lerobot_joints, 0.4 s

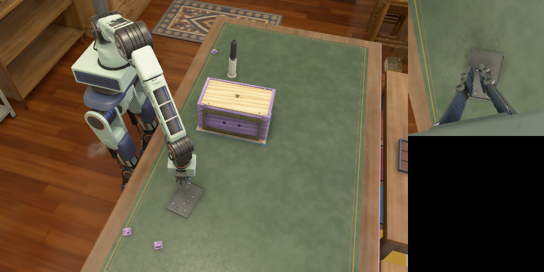R joints 44 60 5 86 -2 41 35, 430 -328 823, -6 12 -99, 97 26 -3, 14. Torso joints 448. Base. Camera 738 -1001 2000, -20 60 -77, 95 31 -1
{"j1.pos": 44.1, "j2.pos": 60.1, "j3.pos": 4.6, "j4.pos": 86.3, "j5.pos": -1.9, "j6.pos": 40.9, "j7.pos": 35.1, "grip.pos": 10, "t1.pos": 447.5, "forward.pos": 0.0, "left.pos": 0.0, "turn_left.pos": 0.0}

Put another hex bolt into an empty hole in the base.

{"j1.pos": 45.7, "j2.pos": 63.3, "j3.pos": 7.2, "j4.pos": 84.1, "j5.pos": -5.7, "j6.pos": 40.9, "j7.pos": 24.4, "grip.pos": 10, "t1.pos": 447.6, "forward.pos": -0.1, "left.pos": 0.2, "turn_left.pos": 0.0}
